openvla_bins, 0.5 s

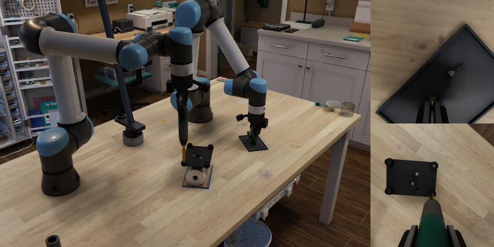R -9 -39 1275, 2 89 45, -10 45 -89, 35. L 327 78 1677, 2 90 44, 56 -38 73, 3. Camera 855, -2 -89 -45

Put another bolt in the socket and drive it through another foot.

128 133 131 128 128 128 75 114 100 92 140 114 147 0
